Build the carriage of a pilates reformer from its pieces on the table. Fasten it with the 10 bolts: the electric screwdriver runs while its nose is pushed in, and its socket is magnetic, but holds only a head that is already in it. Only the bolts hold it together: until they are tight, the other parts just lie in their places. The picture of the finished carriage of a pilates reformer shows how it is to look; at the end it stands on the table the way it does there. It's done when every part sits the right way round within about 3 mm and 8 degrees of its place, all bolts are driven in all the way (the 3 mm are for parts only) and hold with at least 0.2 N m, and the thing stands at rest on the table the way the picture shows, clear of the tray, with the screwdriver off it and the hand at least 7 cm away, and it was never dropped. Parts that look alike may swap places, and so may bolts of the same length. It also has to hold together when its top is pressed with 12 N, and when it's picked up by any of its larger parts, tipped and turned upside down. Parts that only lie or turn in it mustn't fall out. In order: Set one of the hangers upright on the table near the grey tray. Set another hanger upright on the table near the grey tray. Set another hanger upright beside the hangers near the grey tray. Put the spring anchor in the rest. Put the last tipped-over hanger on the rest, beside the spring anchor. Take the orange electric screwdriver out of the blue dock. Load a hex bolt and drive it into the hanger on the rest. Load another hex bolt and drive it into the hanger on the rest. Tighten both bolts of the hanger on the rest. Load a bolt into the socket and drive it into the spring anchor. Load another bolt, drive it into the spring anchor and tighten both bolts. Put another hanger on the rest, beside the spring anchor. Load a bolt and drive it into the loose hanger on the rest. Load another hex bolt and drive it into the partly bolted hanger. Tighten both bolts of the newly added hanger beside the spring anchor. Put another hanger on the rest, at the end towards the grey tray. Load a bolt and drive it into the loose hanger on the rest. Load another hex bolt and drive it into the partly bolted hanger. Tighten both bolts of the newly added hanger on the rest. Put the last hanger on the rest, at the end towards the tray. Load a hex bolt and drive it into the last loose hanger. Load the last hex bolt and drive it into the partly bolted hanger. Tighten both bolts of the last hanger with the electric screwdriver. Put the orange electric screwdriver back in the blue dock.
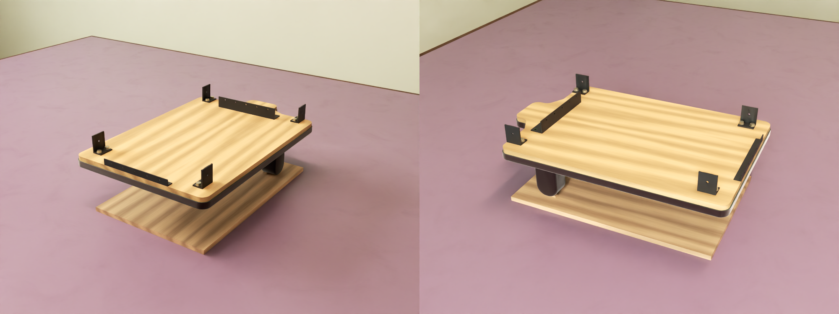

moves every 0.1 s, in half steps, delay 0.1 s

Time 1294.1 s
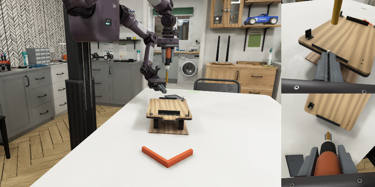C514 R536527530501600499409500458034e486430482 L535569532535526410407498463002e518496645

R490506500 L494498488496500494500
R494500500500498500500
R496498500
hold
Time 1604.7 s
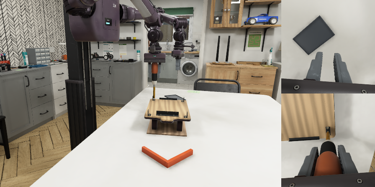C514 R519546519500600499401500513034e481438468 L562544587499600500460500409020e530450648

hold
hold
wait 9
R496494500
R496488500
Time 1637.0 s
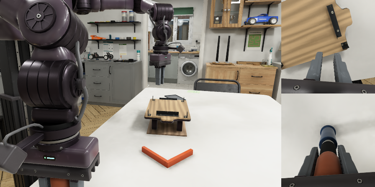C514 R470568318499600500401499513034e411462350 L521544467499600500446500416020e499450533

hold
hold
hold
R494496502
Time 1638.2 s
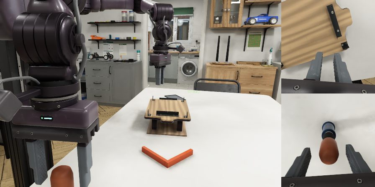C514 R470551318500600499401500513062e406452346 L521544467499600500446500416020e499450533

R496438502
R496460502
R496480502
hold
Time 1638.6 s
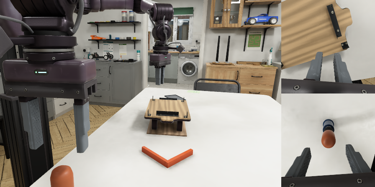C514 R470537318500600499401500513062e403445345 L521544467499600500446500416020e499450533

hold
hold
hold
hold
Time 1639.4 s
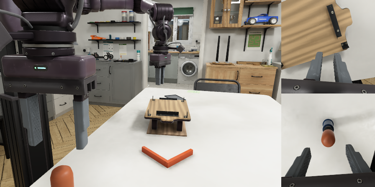C514 R470537318499600500401499513062e403445345 L521544467499600500446500416020e499450533

done
